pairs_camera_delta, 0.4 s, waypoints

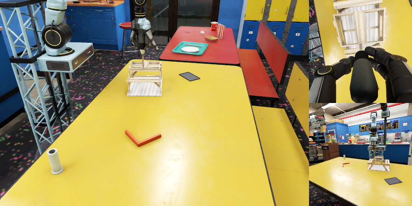R -79 -347 1478, 2 87 49, 98 9 -20, 24, tips 0 -22 175, 30 18 177, 0 25 178, -30 105 172. Base. Camera 729, -1 -87 -49

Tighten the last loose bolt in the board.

position x=-1 y=+2 z=+0 rotation rx=+0.1 ry=+0.0 rz=+0.0 grip=-15 thumb thumb_x=+0 thumb_y=+22 thumb_z=-9 index index_x=+0 index_y=-19 index_z=-8 middle middle_x=+0 middle_y=-21 middle_z=-8 ring ring_x=+0 ring_y=+2 ring_z=-2 | base forward=+0 left=+0 turn_left=+0.0
